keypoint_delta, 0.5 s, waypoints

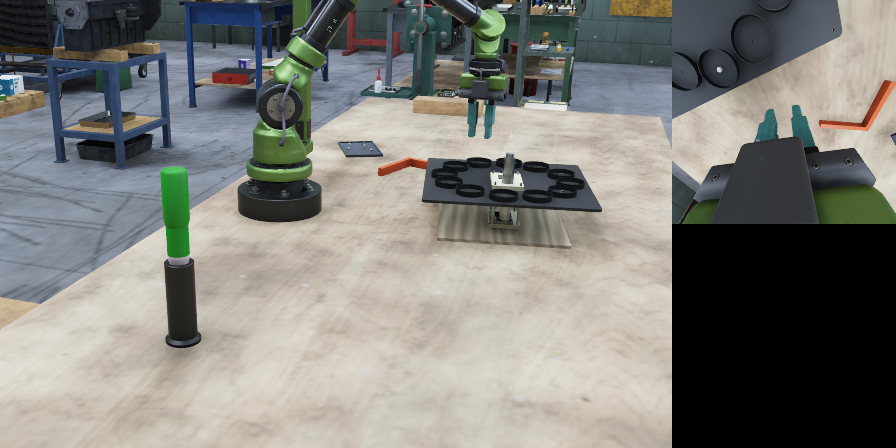R 316 370 1666, -1 100 -3, -93 0 38, 24. Camera 504, 0 33 94, 100 -1 0

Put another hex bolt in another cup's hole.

R438514606506500522501500474
